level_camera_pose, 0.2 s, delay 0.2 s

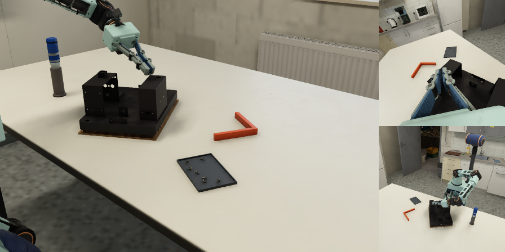R -126 344 1153, 58 45 -68, -76 0 -65, 6. Base. Camera 514, 0 42 91, 100 0 0
R469586538558545432424500435006 B500500500

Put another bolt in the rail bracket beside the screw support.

R465585546528574439409500459000
